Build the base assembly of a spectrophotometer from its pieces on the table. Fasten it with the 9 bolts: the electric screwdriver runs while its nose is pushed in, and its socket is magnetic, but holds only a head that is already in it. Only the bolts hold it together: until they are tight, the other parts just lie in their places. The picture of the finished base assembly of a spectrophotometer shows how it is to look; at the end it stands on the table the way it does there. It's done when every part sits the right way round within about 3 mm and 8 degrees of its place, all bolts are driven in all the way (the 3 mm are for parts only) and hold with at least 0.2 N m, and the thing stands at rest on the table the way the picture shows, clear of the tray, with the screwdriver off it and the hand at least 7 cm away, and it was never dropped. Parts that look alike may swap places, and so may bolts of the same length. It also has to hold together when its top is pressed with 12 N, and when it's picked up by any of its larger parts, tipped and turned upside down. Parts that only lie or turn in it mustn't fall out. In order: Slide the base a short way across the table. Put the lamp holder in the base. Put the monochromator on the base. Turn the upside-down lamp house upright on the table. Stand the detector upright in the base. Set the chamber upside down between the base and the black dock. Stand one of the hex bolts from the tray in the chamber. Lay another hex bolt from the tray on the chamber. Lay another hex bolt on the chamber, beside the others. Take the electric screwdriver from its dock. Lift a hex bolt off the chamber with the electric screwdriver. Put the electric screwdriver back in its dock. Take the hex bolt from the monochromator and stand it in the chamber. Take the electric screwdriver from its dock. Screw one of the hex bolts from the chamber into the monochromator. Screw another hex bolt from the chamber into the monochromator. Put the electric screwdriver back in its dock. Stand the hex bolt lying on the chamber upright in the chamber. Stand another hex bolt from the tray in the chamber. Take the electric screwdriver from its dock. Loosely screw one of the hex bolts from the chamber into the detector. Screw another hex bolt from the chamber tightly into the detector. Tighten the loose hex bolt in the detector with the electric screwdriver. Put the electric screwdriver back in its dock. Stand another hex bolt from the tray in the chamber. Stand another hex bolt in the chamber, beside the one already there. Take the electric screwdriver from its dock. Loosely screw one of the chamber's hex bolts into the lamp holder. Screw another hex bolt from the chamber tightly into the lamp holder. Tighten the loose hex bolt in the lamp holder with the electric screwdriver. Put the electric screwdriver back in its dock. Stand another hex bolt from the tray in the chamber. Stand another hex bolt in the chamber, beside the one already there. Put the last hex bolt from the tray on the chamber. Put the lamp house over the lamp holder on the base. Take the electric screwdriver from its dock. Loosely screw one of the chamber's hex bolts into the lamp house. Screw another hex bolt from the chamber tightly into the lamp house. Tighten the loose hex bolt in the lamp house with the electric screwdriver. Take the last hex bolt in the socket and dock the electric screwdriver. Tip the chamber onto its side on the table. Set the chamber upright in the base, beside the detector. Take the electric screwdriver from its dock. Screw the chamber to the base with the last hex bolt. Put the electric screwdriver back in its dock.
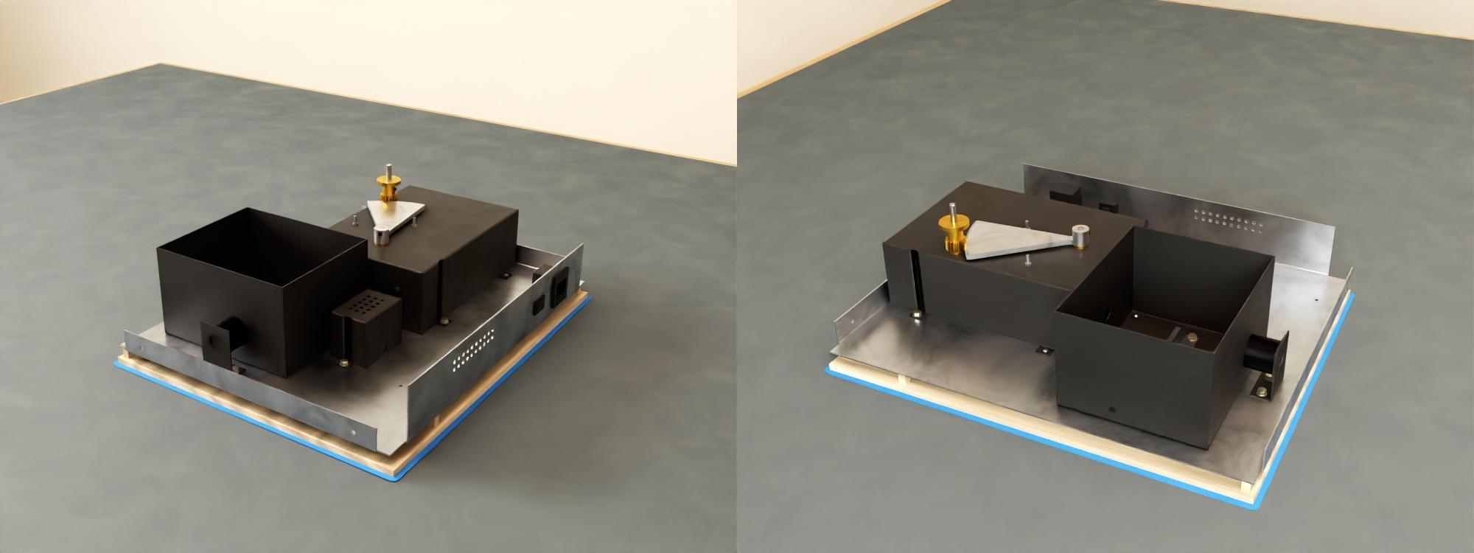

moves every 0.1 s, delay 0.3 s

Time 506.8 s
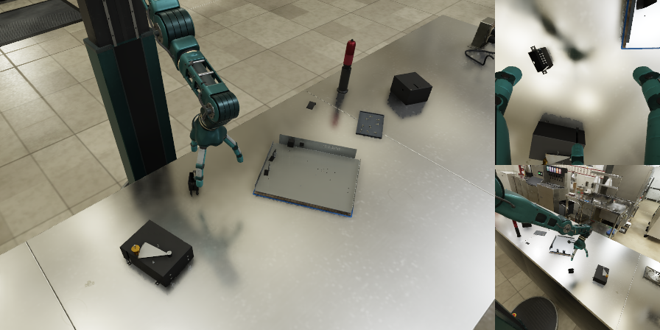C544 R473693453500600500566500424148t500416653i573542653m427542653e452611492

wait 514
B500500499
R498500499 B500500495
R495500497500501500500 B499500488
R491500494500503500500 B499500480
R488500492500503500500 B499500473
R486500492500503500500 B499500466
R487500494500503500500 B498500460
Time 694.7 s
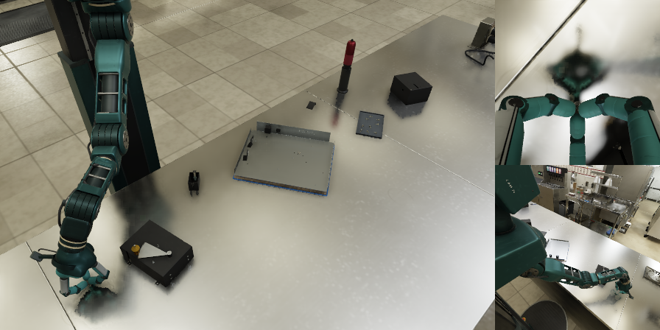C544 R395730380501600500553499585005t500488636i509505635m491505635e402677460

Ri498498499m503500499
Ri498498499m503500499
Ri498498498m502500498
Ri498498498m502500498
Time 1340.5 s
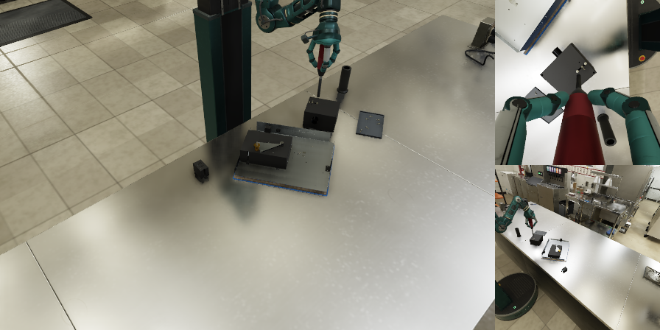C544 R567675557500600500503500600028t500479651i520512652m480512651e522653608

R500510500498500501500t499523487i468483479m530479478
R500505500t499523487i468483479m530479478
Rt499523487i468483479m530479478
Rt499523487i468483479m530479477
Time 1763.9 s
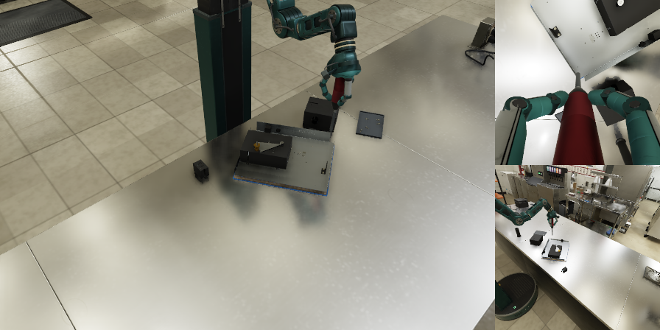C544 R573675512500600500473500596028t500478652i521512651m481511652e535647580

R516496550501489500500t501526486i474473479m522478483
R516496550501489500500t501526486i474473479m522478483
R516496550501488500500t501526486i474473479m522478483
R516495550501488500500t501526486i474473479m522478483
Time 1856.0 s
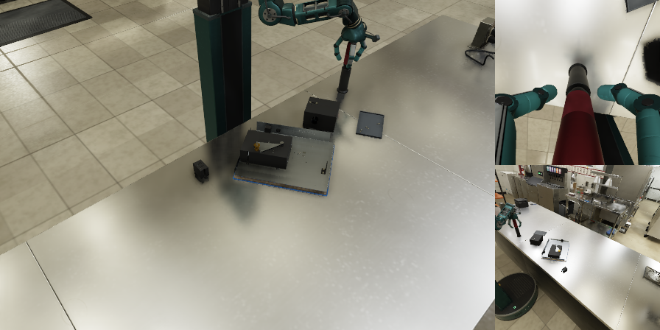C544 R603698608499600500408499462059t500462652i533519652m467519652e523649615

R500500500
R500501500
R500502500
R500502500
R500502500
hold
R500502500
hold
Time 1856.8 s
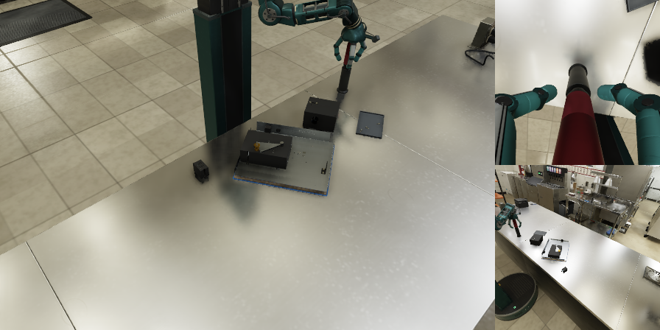C544 R603698608499600500408499462059t500462652i533519652m467519652e523649615

R500503500
hold
R500500500
hold
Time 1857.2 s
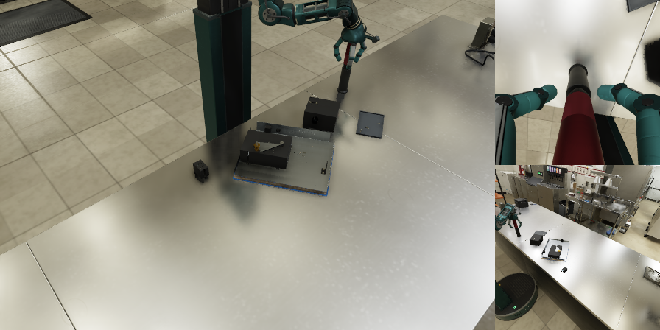C544 R603699608499600500408500462059t500462652i533519652m467519652e523649615

hold
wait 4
Rt500504500i497498500m503498500
Rt500505500i496498500m504498500
hold
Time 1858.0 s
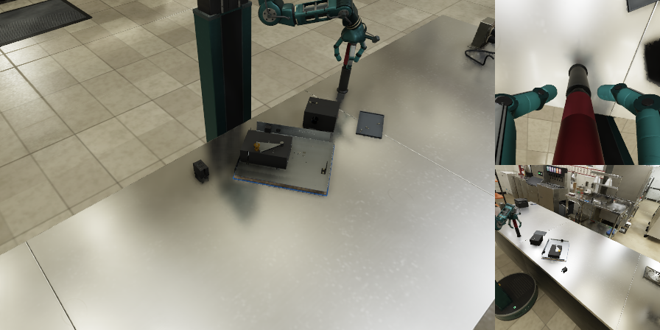C544 R603699608499600500408499462059t500462652i533519652m467519652e523649615

Rt500505500i496498500m504498500
Rt500505500i496498500m504498500
hold
Rt500505500i496498500m504498500
Rt500505500i497498500m503498500
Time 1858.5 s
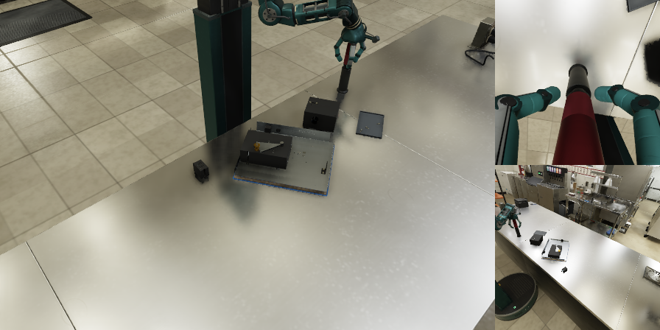C544 R603699608499600500408499462048t500468652i528516652m471516652e523649615

Ri496498500m503498500
Rt500505500i496498500m503498500
Rt500504500m503498500
Rt500499500i501500500m503498500
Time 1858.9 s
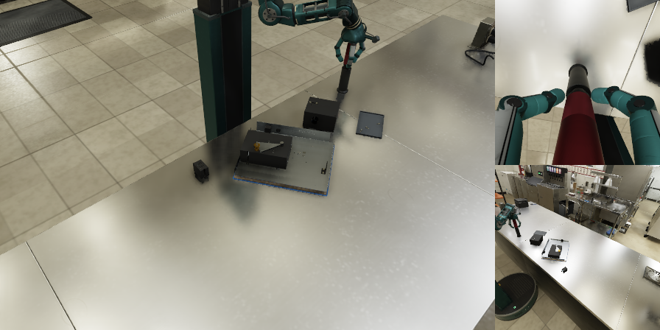C544 R603699608499600500408499462038t500474652i524514652m476514652e523649615

Rt500499500m504498500
hold
Rt500503499i497498499m502499499
R500501500t500514495i483490493m515492493
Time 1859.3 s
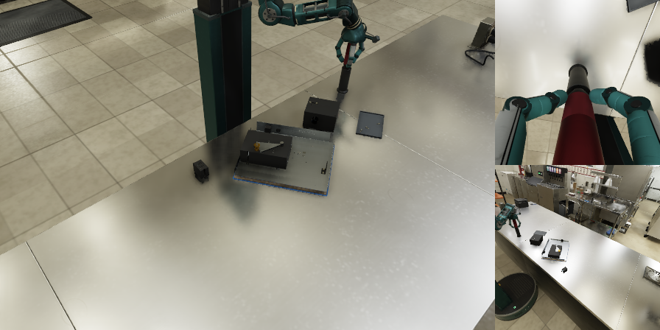C544 R603699608499600500408499462034t500475653i524514652m479512652e523649615

Rt500523489i472484484m526485484
Rt500527485i467481478m532482477
Rm531482478
hold
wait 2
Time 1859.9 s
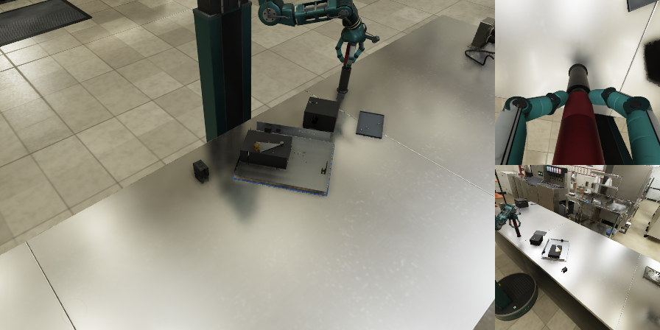C544 R603699608499600500408499462028t500478652i521512651m481511651e523649615

hold
hold
hold
hold
hold
hold
Rm530483479
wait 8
Ri468482478
hold
Ri468482478
hold
Ri468482479
Ri468482479
Ri468482478
Ri468482478
Ri468482478
Ri468483478
Rt500525486i468483478
Ri468483478
Ri468483478
Ri468483478
Ri468483478
Ri468483478
Ri468483478
Ri468483478
R500499500i467483478
R500495500i467483478
R500488500i467483478
R500478500i467483478
R500469500i467483478
R500459499i467483478
R500452500i467483478
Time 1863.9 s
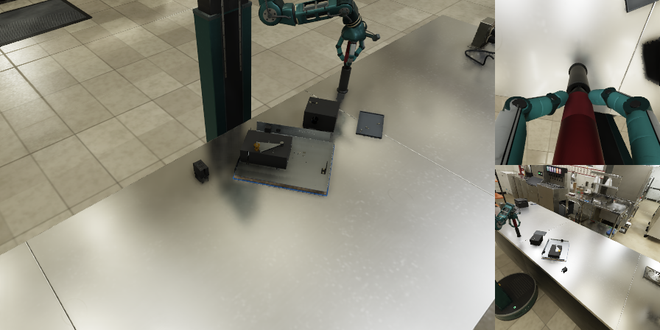C544 R603694608499600500408499462028t500478652i521512652m481511651e524649615

R500448500500500500500i467483478
R498452498500501500500i467483478
R491465488500506500500i467483478
R483481477500511500500i467483478
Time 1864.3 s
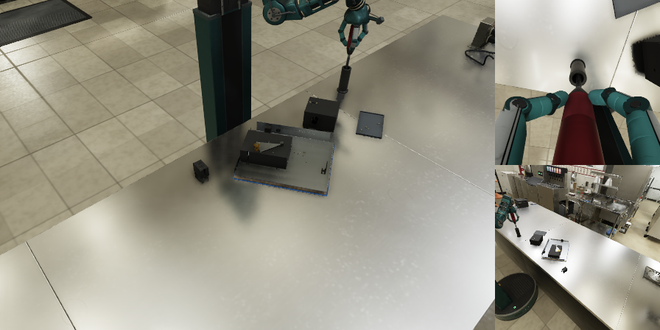C544 R603675608500600500408500462028t500478652i521512652m482511651e530648613

R476496467500515501500i467483478
R472505461500518501500i467483478
R471508459500519500500i467483478
R473508460500518500500i467483478
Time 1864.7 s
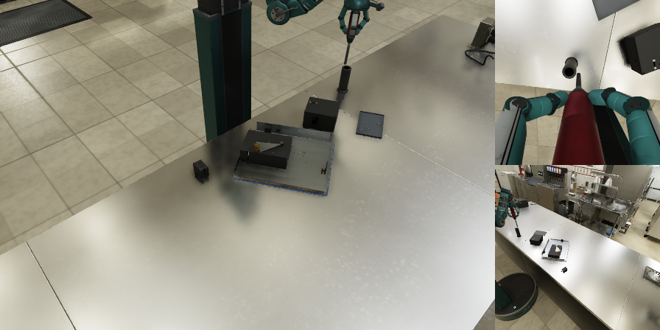C544 R597666599500600500403500476028t500478652i521512652m482511651e529648611

R474508461499518500500i467483478
R474507461499519500500i467483478
R473507460499519501500i467483478
R473507461499518501500i467483478
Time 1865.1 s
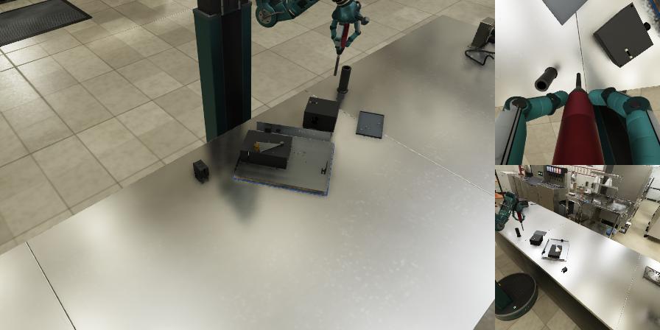C544 R584670582500600501400500503028t500478652i521512652m482511651e520650611

R474507463499517500500i467483478
R477506467499515500500i467483478m529483480
R482504474499512501500i467483478
R488502482499509501500i467483478
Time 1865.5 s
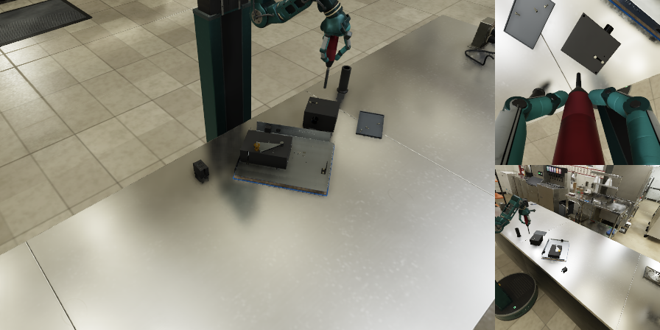C544 R572673566500600501405500530028t500478652i521512652m482510651e516650611

R494501491i467483478
R499500498500501500500i467483478
R500499501i467483478
Ri467483478
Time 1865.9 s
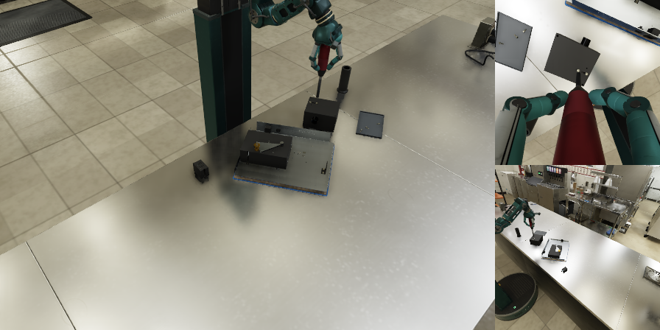C544 R566675557500600500410500543028t500478652i521512652m482510651e515650610

Ri467483478
Ri467483478
Ri467483478
Ri467483478m528484481
Ri467483478
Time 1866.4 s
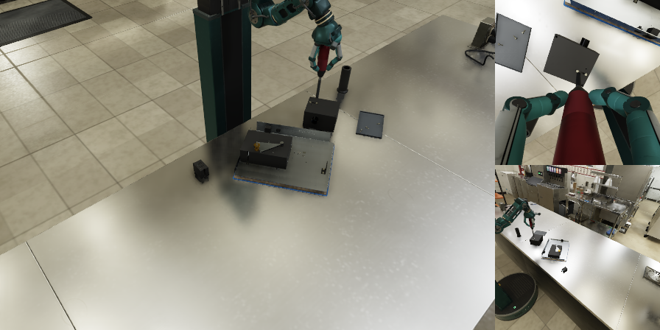C544 R566675558500600500410500543028t500478652i521512652m482510651e515650610

Ri467483478
Ri467483478
Ri467483478
Ri467483478
Ri467483478
Ri467483478
Ri467483478
Ri467483478
Ri467483478
Ri467483478
Ri467483478
Ri467483477
Ri467483477
Ri467482477
Ri467482477
Ri467482477
Ri467482477
Ri467482477
Ri467482477
Ri467482477
Ri467482477
Ri467482477
Rt500526485i467482477
Ri467482477
Ri467482477
Ri467482478m528484482
Ri467482478
Ri467482477
Ri467482477
Ri467482477
Ri467482477
Ri467482477
Ri467482477
Ri467482477
Ri467482477
Ri467482477
R500500500i467482477
R501507501499500500500i467482477
R501512502i467482477
R501512503i467482477
R500508502i467482477
R500503501499500500500i467482477
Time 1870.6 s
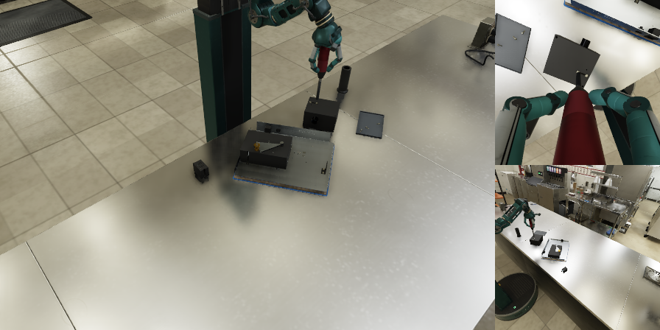C544 R567678558500600500410500543028t500478652i521512652m482510651e514650611

Ri467482477
R500499500i467482477
Ri467482477m527484482
Ri467482477
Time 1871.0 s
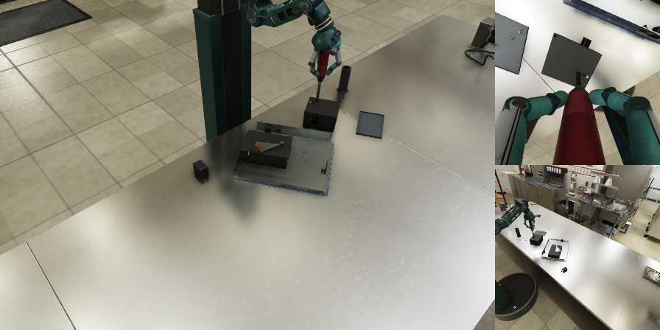C544 R567680558500600499410500543028t500478652i521512652m482510651e513650613

Ri467482477
Ri467482477
Ri467482477
R500500501i467482477
R500502501i467482477
Ri467482477
R499501500i467482477
R499502500i467482477
Ri467482477
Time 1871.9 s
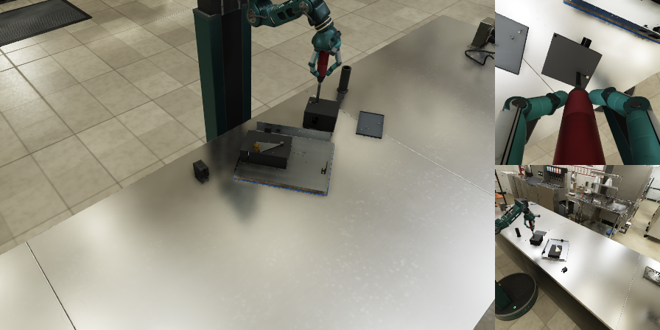C544 R567681558500600499410500543028t500478652i521512651m482510651e512650613

Ri467482477
Ri467482477
Ri467482477
Ri467482477
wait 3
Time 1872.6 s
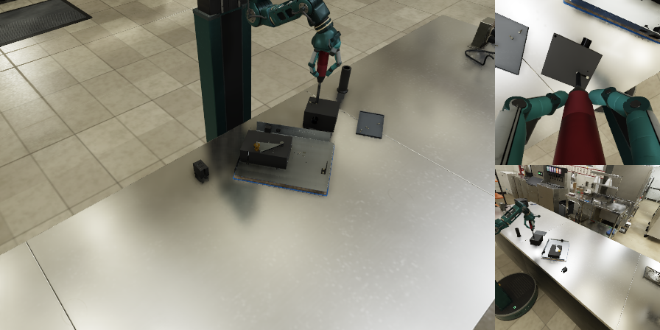C544 R567681558500600499410500543028t500478652i521512651m482510651e512650613

hold
R501502499
hold
R502502499
R503501498
R504501498m527485483
R504501498
R503502499
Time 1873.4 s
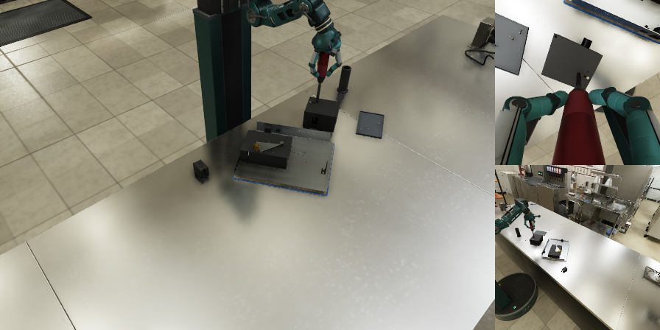C544 R567681558500600499410500543028t500478652i521512651m482510651e513650612

hold
hold
R500501500
hold
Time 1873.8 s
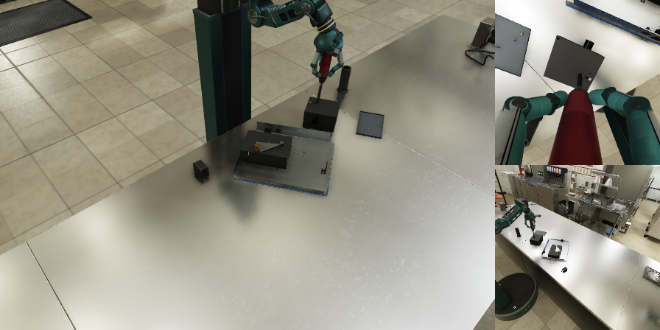C544 R569681557499600499410500543028t500478652i521512651m482510651e514650611

hold
hold
hold
hold
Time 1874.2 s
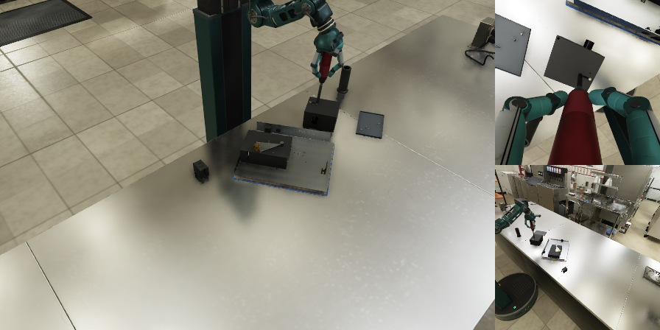C544 R569681557499600499410500543028t500478652i521512651m482510651e514650611

hold
hold
hold
hold
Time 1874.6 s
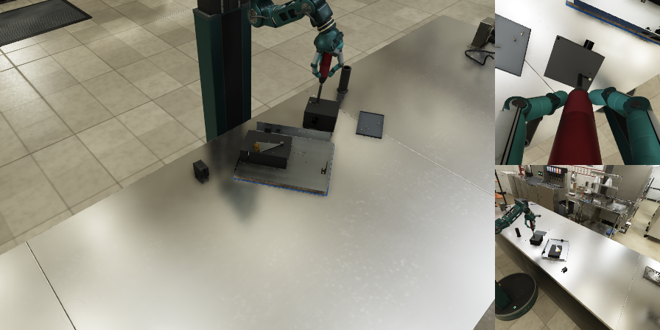C544 R569681557499600499410500543028t500478652i521512651m482510651e514650611

Ri467481477
hold
hold
hold
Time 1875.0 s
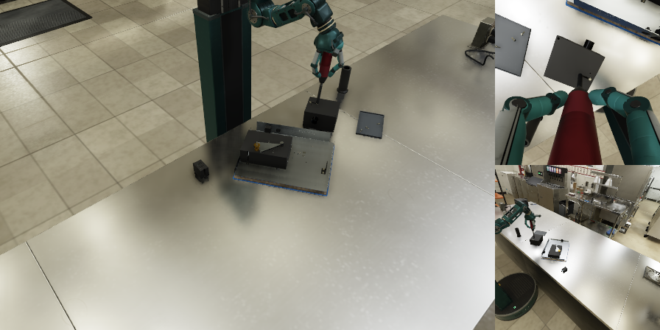C544 R569681557499600499410500543028t500478652i521512651m482510651e514650611

hold
hold
Rm526485484
hold
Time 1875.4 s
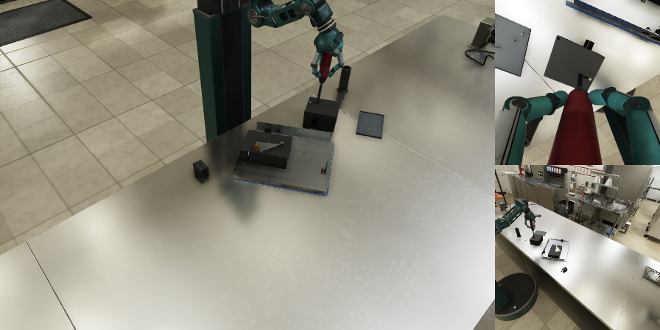C544 R569681557499600499410500543028t500478652i521512651m482510651e514650611

hold
hold
hold
hold
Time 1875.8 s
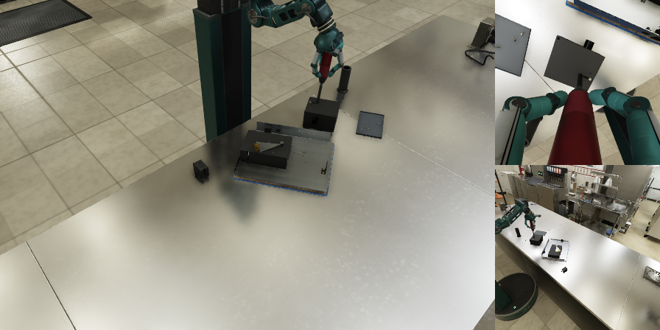C544 R569681557499600499410500543028t500478652i521512651m482510651e514650611

hold
hold
R499499500
R498497500
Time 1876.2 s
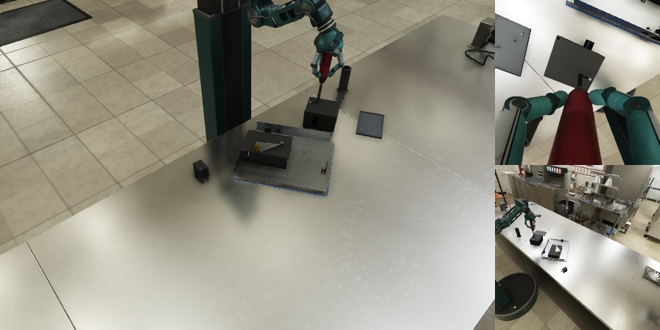C544 R569681557499600499410500543028t500478652i521512651m482510651e514650611

R499493499
R502488499
R508485498
R513485496
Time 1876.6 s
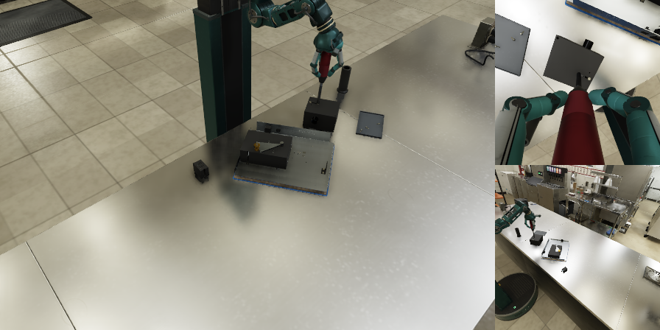C544 R568680557499600499410500543028t500478652i521512651m482510651e514650611

R510490497
hold
Rm526484483
hold
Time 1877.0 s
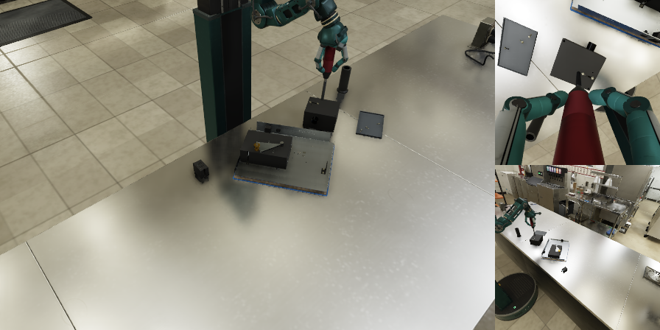C544 R572675556500600499410500543028t500478652i521512651m482510651e518649607

hold
R500499500
hold
hold
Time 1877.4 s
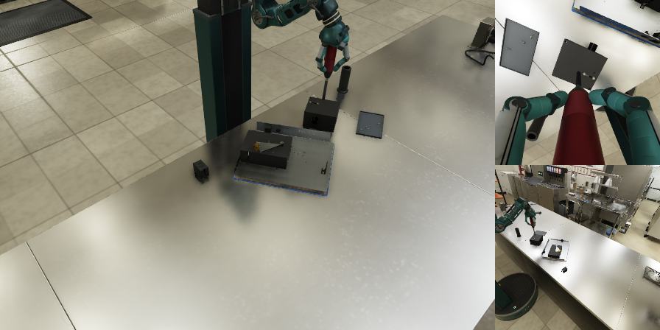C544 R572675556500600499410500543028t500478652i521512651m482510651e518649607

hold
hold
hold
hold
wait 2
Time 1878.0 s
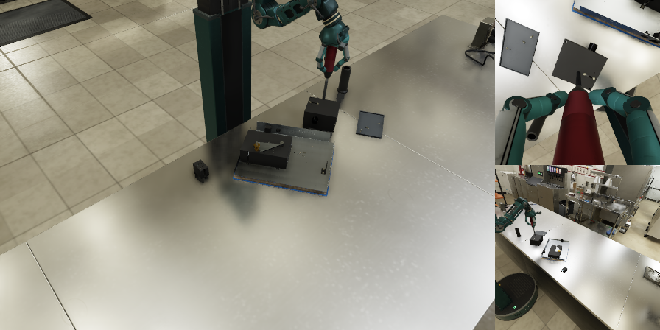C544 R572675556500600499410500543028t500478652i521512651m482510651e518649607

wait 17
Ri467480476
Ri467480476
Ri467480476m526484484
Ri467480476m526484484
Ri467480476
Ri467480476m526484483
Ri467480476m526484483
R497498501i467480476m526484483
R493498502i467480476m526484483
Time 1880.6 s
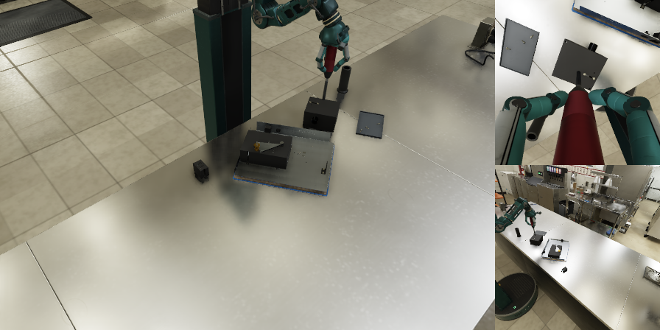C544 R572675556500600499410500543028t500478652i521512651m482510651e518649607

R491499503i467480476m526484483
R490499504i467480476m526484483
R492498503i467480476m526484483
Ri468480477m526484483
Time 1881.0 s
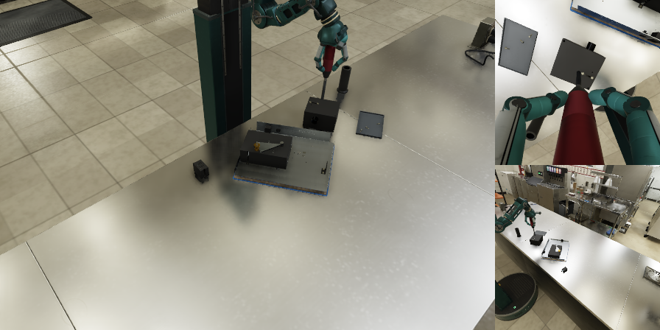C544 R570675557500600499410500543028t500478652i521512651m482510651e516650608

Ri468480477m526484483
Ri468480476m526484483
Ri468480476m526484483
Ri468480477m526484483
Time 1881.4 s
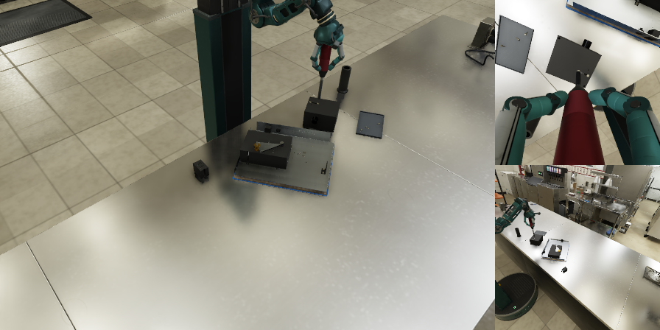C544 R568675557500600499410500543028t500478652i521512651m482510652e515650610

Ri468480477m526484483
Ri468480477m526484483
Ri468480477m526484483
Ri468480477m526484483
Ri468480477m526484483
Ri468480477m526484483
Ri468480477m526483483
Ri468480477m526483483
